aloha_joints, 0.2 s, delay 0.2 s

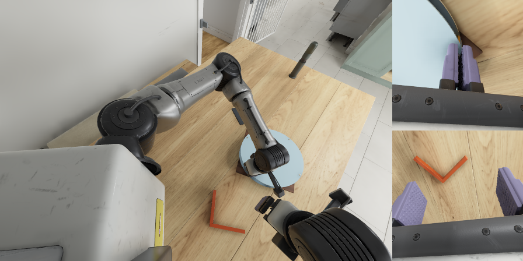R joints 84 14 -78 123 81 -98 67, 363 39 274, 13 11 -98, 64 -77 0, 94. L joints 72 50 -99 119 68 -77 -11, 412 207 67, 0 -1 -100, -99 -11 0, 4. Torso joints 554. Base. Camera 165 66 687, 4 49 -87, 100 -8 0
[1.259, 0.864, -1.724, 2.078, 1.195, -1.336, -0.184, 0.05, 1.458, 0.240, -1.367, 2.140, 1.407, -1.710, 1.163, 1.00, 0.554, 0.000, 0.000, 0.000]

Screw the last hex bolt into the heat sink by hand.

[1.341, 0.851, -1.824, 2.076, 1.223, -1.281, -1.054, 0.00, 1.460, 0.241, -1.365, 2.141, 1.411, -1.711, 1.164, 1.00, 0.553, 0.000, 0.000, 0.000]
